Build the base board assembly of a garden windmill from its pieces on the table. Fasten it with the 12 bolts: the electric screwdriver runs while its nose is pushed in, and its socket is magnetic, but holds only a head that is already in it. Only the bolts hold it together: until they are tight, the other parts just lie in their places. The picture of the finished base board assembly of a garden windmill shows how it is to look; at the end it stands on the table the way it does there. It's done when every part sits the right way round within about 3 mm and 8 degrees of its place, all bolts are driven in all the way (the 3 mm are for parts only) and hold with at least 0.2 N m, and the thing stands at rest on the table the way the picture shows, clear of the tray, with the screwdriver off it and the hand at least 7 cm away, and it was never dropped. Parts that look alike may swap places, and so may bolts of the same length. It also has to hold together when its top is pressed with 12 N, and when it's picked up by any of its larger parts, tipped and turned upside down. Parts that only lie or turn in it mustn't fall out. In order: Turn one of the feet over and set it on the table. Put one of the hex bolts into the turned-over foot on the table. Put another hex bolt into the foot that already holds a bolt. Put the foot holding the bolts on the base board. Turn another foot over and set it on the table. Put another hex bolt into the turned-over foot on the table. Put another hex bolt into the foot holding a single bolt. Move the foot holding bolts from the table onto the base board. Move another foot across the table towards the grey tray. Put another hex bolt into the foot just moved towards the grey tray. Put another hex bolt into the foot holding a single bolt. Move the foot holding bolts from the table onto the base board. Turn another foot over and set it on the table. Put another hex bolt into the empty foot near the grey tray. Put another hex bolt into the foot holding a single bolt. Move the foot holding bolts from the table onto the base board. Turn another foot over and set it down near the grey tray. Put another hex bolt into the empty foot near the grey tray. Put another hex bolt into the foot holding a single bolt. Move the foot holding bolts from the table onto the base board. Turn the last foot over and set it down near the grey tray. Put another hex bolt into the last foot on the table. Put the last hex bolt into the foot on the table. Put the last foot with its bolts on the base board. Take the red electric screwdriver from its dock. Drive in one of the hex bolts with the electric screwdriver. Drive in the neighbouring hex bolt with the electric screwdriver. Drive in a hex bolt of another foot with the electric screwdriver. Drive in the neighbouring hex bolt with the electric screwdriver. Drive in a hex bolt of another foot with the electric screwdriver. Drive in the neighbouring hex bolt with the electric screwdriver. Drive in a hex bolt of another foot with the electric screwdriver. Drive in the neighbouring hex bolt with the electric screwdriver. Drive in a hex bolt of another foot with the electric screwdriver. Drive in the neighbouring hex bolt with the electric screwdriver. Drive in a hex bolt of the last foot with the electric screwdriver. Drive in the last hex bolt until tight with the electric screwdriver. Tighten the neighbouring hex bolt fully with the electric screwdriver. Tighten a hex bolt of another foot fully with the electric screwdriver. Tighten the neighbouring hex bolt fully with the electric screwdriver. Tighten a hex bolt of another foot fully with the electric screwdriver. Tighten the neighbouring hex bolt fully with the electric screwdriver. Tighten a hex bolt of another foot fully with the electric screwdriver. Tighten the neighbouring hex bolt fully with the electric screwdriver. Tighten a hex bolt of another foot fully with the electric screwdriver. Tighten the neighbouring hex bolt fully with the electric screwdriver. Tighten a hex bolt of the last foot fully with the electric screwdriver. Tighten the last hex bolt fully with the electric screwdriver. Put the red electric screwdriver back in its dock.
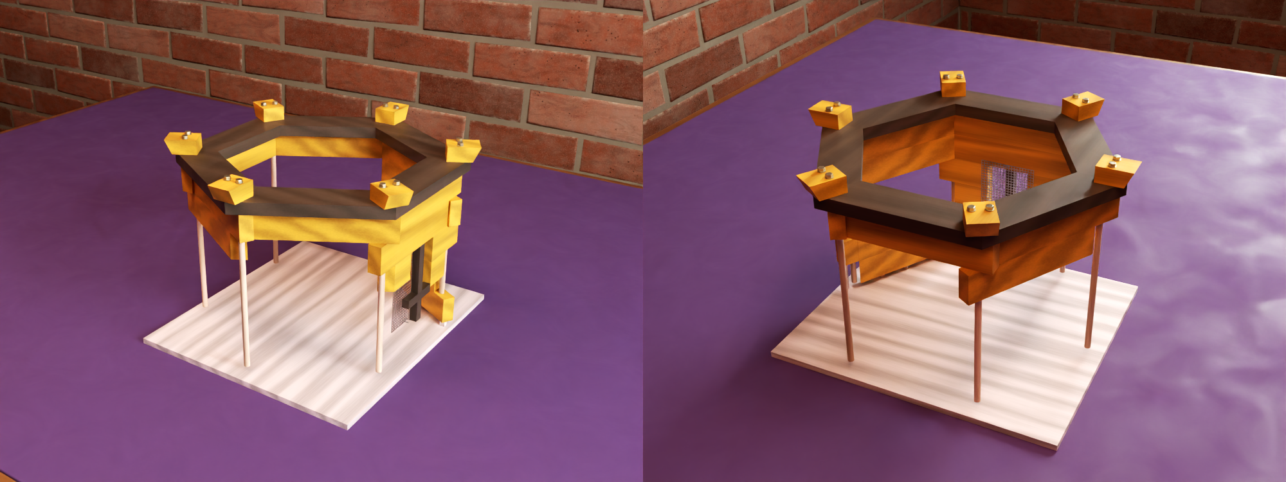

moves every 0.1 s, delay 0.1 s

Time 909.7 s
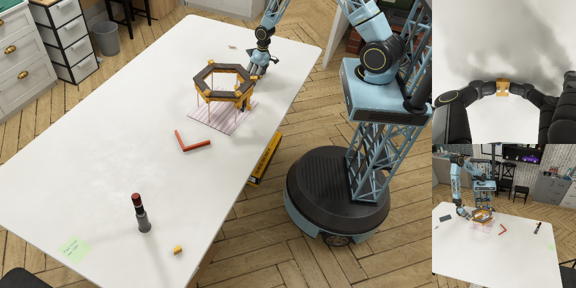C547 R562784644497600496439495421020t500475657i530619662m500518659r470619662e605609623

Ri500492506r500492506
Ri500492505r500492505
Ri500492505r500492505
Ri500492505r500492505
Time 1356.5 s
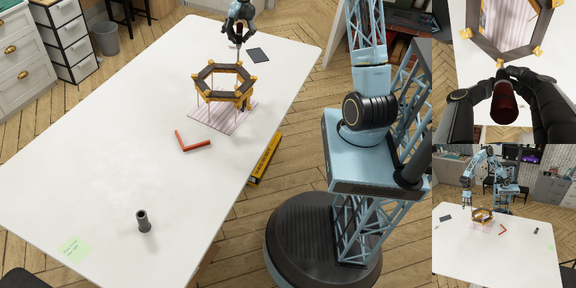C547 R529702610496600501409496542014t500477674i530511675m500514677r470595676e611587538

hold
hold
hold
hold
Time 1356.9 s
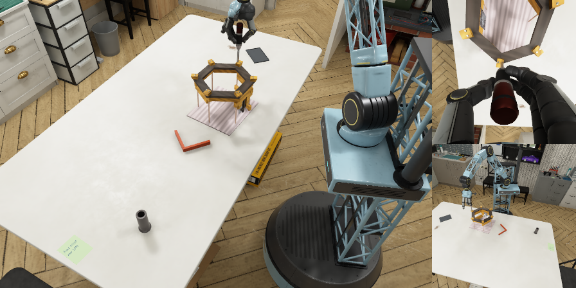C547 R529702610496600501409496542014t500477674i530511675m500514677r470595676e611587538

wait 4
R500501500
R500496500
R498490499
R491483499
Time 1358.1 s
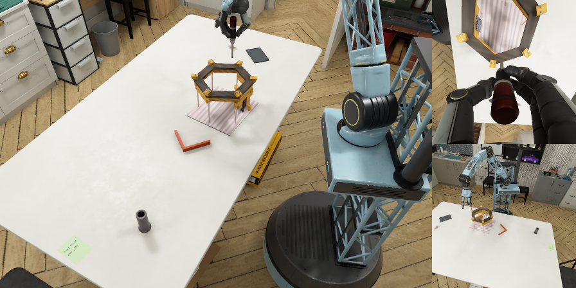C547 R519694611496600501409496542015t500477674i530511675m500514677r470595676e607588539

R455501501
R462503502
R472504503e483515509
R483506502501500501500
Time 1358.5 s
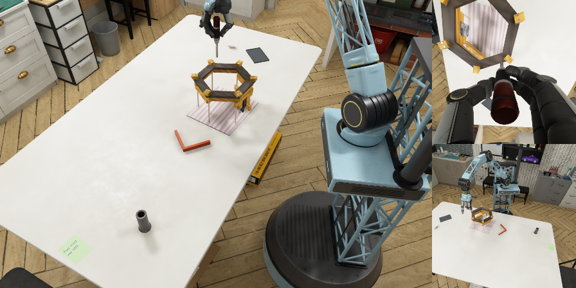C547 R502695612497600500409497542015t500477674i530511675m500514677r470595676e595596544

R492506501
R497503500
hold
hold
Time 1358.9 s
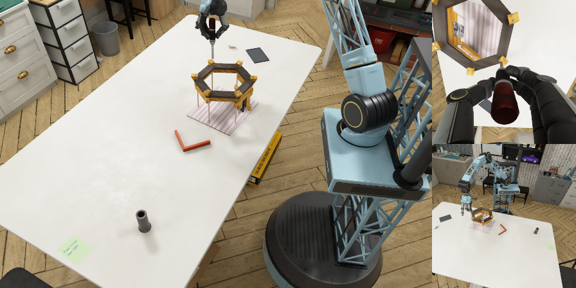C547 R498697612496600501409496542015t500477674i530511675m500514677r470595676e592599546

hold
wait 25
R500501499
R500502499
R500503500
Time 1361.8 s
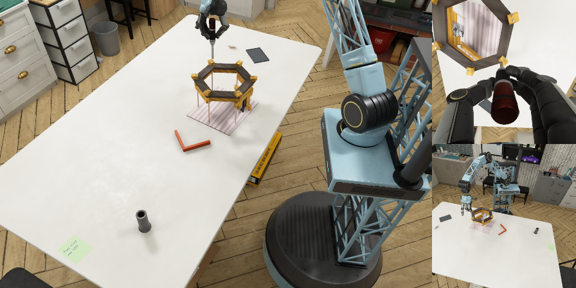C547 R498698612496600501409496542015t500477674i530511675m500514677r470595676e592599546

R500502500500500501500
R501501500
R501501500
R501501500
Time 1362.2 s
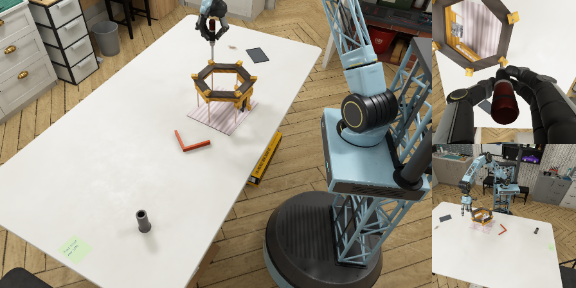C547 R498699612495600501409495542015t500477674i530511675m500514677r470595676e592599546

R500502500
R500501500
R500501500
R500502500
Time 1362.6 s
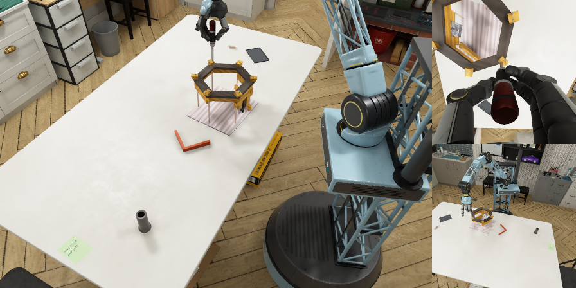C547 R498700612495600501409495542015t500477674i530511675m500514677r470595676e592599546

hold
R501503499
hold
R500503500
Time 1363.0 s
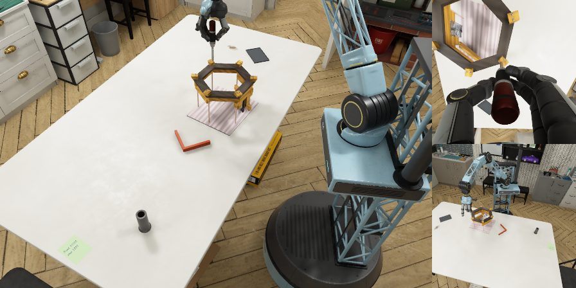C547 R498700612495600501409495542015t500477674i530511675m500514677r470595676e592599546

R500503500
hold
hold
R500503500
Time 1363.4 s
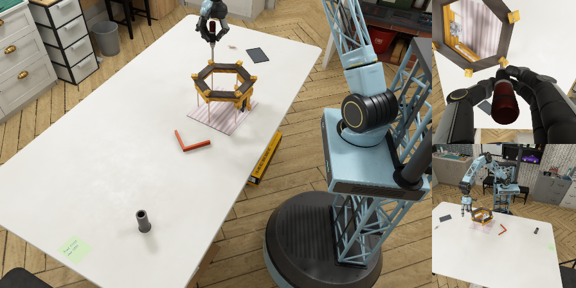C547 R498701612495600501409495542015t500477674i530511675m500514677r470595676e592600546

hold
hold
R500503499
hold
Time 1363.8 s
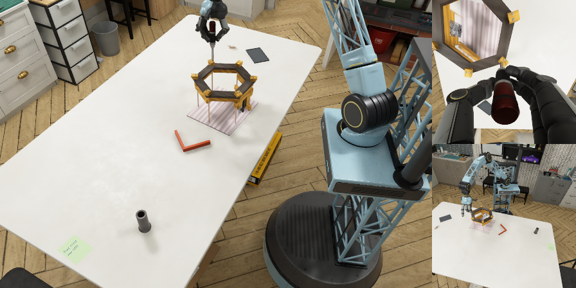C547 R498701612495600501409495542014t500477674i530511675m500514677r470595676e592600547

hold
R500503500
hold
hold
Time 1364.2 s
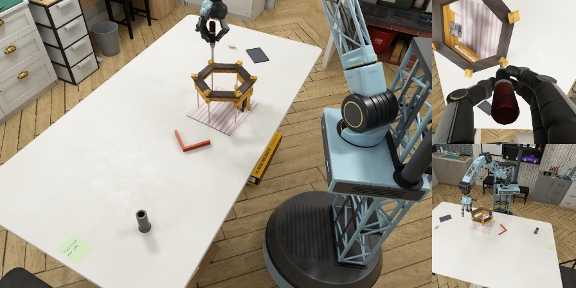C547 R498701612495600501409495542014t500477674i530511675m500514677r470595676e592600546

R501503500
hold
hold
R500503499
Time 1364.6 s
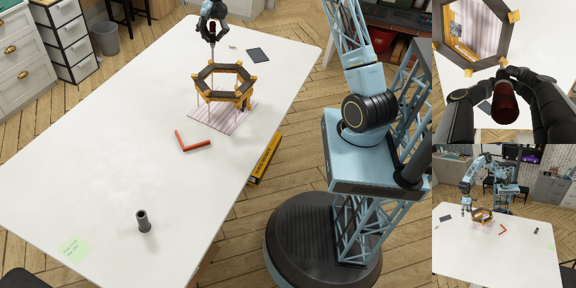C547 R498701612495600501409495542014t500477674i530511675m500514677r470595676e592600547

hold
hold
R500503500
hold
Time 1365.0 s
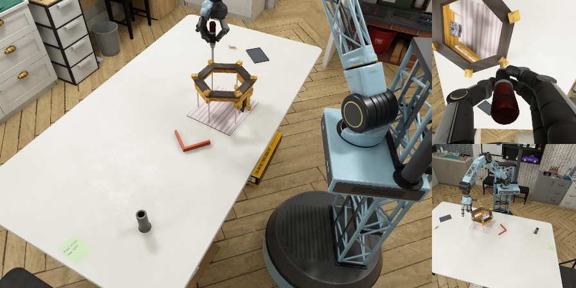C547 R498701612495600501409495542014t500477674i530511675m500514677r470595676e592600546

hold
R500503499
hold
R500503500
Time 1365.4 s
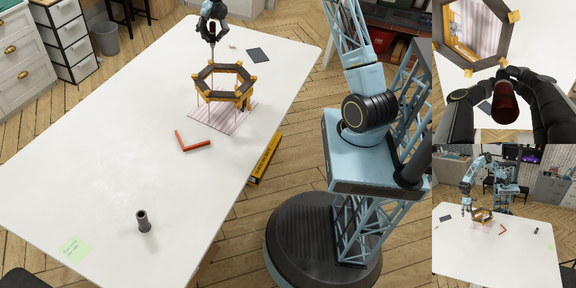C547 R498701612495600501409495542014t500477674i530511675m500514677r470595676e592600547

hold
hold
Rt500519492
Rt500520492
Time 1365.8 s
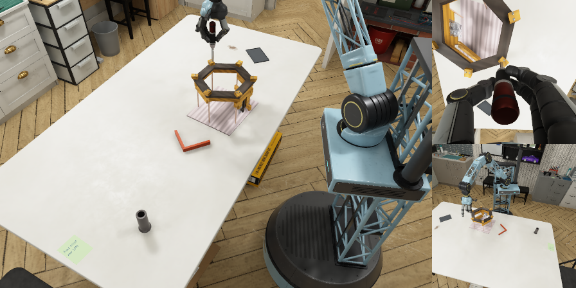C547 R498702612495600501409495541014t500477674i530511675m500514677r470595676e592600547

R500504499
hold
hold
R500503500
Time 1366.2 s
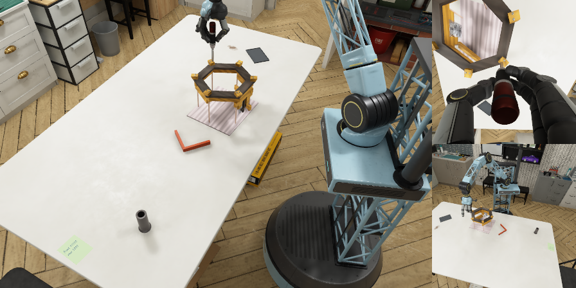C547 R498702612495600501409495542014t500477674i530511675m500514677r470595676e592600547

hold
hold
hold
R500504499
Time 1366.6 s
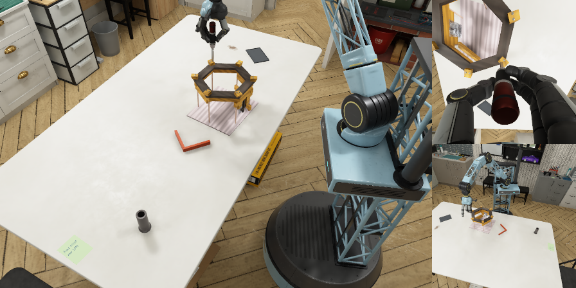C547 R498702612495600501409495542014t500477674i530511675m500514677r470595676e592600547

hold
hold
hold
hold
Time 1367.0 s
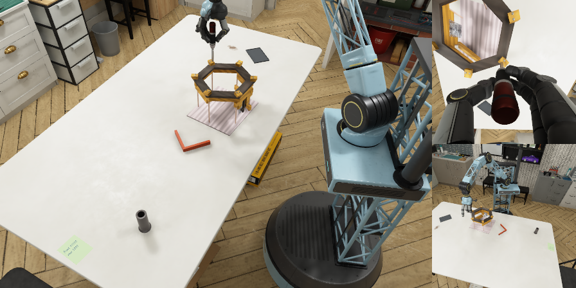C547 R498702612495600501409495542014t500477674i530511675m500514677r470595676e592600547

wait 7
R500503500
R500500500
R500495499
R499490499
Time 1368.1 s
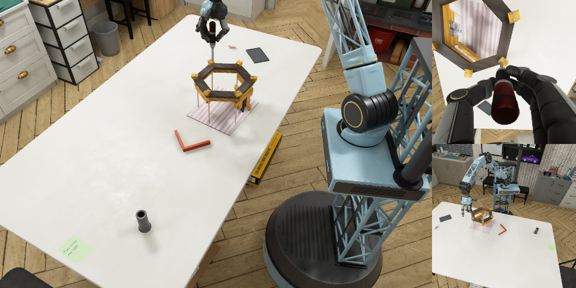C547 R498701612495600501409495542014t500477674i530511675m500514677r470595676e592600547

R497486498
R494487496
R491494495
R493499497
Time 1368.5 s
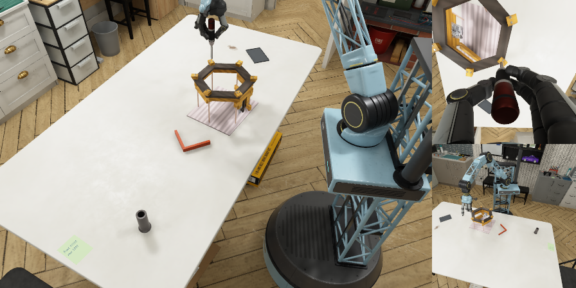C547 R497697611495600501409495542015t500477674i530511676m500514677r470595676e592599545

hold
hold
hold
hold
hold
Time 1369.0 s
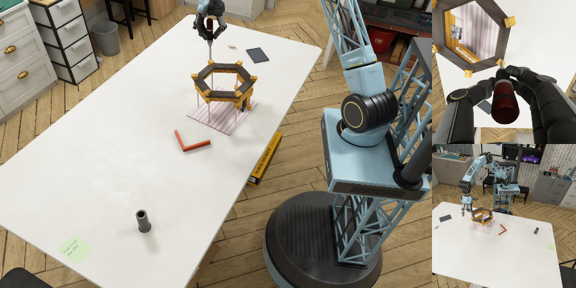C547 R495697611495600501409495542015t500477674i530511676m500514677r470595676e590599545

Ri500486493
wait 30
Rm500482492
hold
hold
hold
hold
hold
hold
hold
hold
hold
hold
hold
hold
hold
hold
hold
R500501499
R500502499
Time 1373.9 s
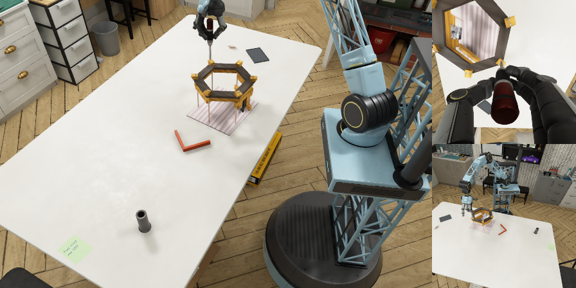C547 R495697611495600501409495542015t500477674i530511675m500514677r470595676e590599545

R500503500
R499502500
R499502500501500500500
R500501499
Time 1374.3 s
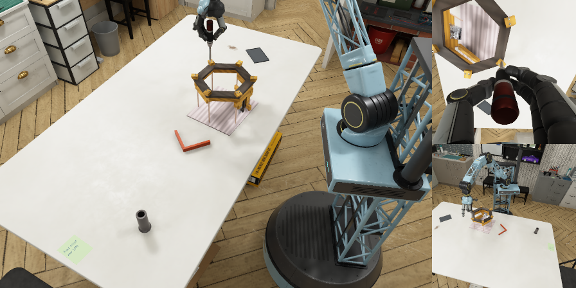C547 R495699611495600501409495542014t500477674i530511675m500514677r470595676e590600545

R501501499500500500500
R501501500
R500502500
R500502499
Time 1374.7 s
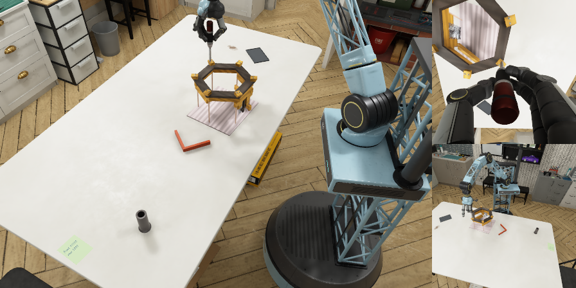C547 R495700611495600502409495542014t500477674i530511675m500514677r470595676e590600545

R500501499
R500501500
R500501500
hold
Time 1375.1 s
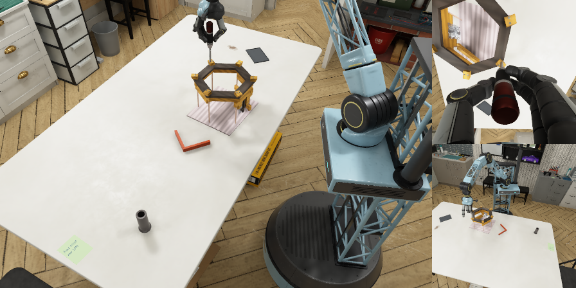C547 R495701611495600502409495542014t500477674i530511675m500514677r470595676e590600545

R500501500e502502503
R500502500
hold
R500503500i500486494
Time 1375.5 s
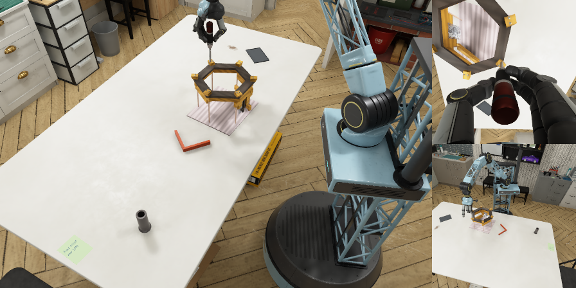C547 R495701611495600502409495542014t500477674i530511675m500514677r470595676e590600546

hold
R500503500
hold
hold
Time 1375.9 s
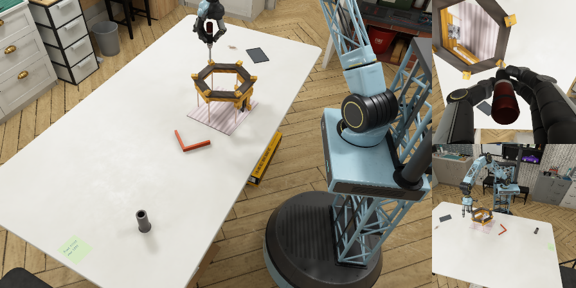C547 R495701611495600502409495542014t500477674i530511675m500514677r470595676e590600546

hold
R500503500
hold
hold
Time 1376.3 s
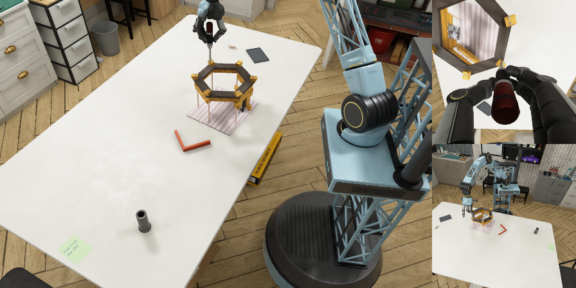C547 R495701611495600502409495542014t500477674i530511675m500514677r470595676e590600546

R501503500
hold
R500503500
hold
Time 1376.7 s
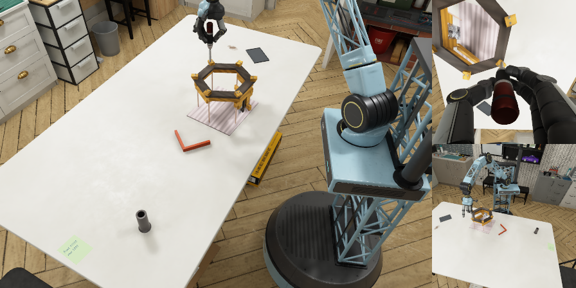C547 R495701611495600502409495542014t500477674i530511675m500514677r470595676e590600546

hold
R500503499
hold
R500503500
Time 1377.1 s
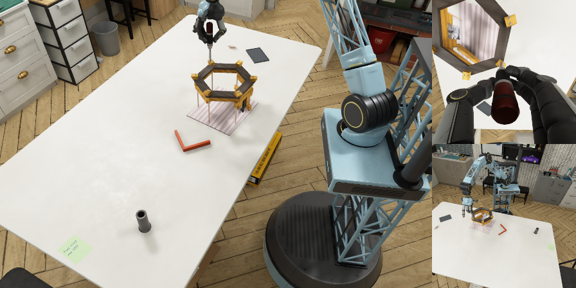C547 R495701610495600502409495542014t500477674i530511675m500514677r470595676e590600546

hold
hold
hold
hold
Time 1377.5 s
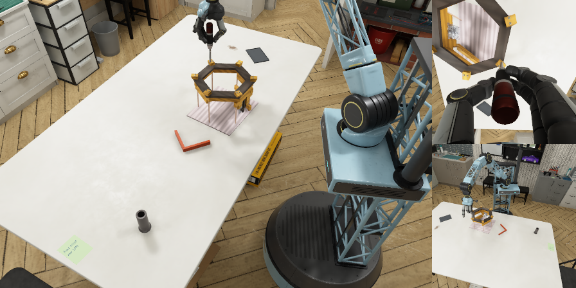C547 R495702610495600502409495542014t500477674i530511675m500514677r470595676e590600546

R500503501
Rt500519492
hold
hold
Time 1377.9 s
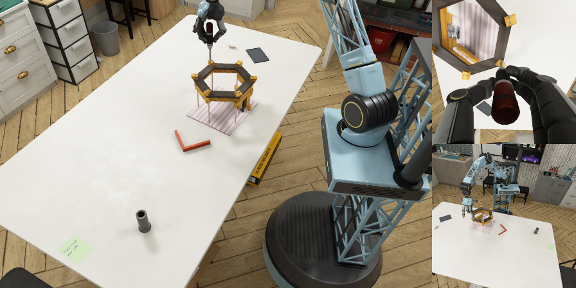C547 R495702611495600502409495541014t500477674i530511675m500514677r470595676e590601547

R500503499
hold
R500504500
hold
hold
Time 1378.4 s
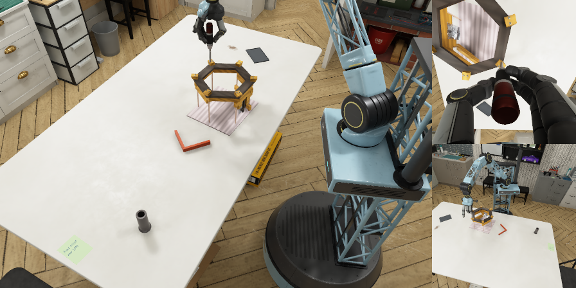C547 R495702610495600502409495542014t500477674i530511675m500514677r470595676e590601546

R501503500
hold
hold
hold
